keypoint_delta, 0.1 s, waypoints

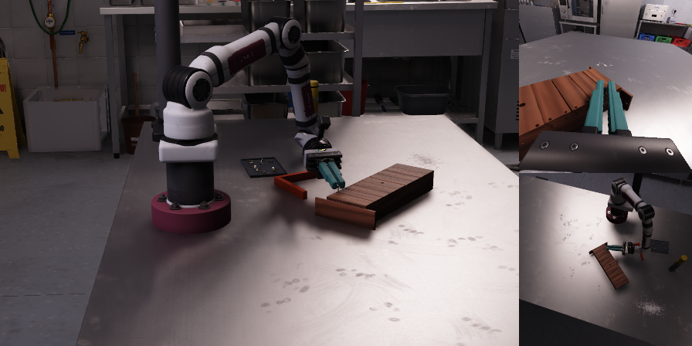R 166 556 1677, 20 17 -97, -98 0 -20, 6. Camera 621, 0 30 95, 100 1 0

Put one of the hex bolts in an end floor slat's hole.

R500504500495500499505500501
